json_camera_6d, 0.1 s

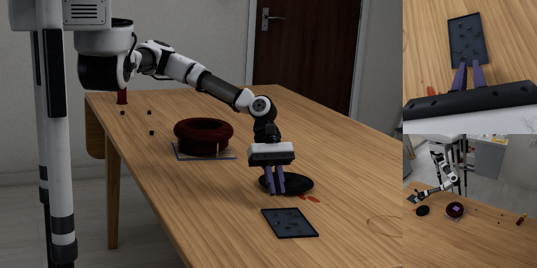R 188 140 1402, 12 91 -39, -98 4 -21, 14. Base. Camera 1347, 3 -96 -29
{"arm": {"position": [0.188, 0.140, 1.402], "rotation": [0.175, -0.407, -0.897, -0.978, 0.035, -0.207], "gripper": 0.014}, "base": [0.000, 0.000, 0.000]}

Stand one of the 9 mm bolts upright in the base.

{"arm": {"position": [0.183, 0.145, 1.387], "rotation": [0.262, -0.490, -0.832, -0.937, 0.078, -0.341], "gripper": 0.014}, "base": [0.000, 0.000, 0.000]}
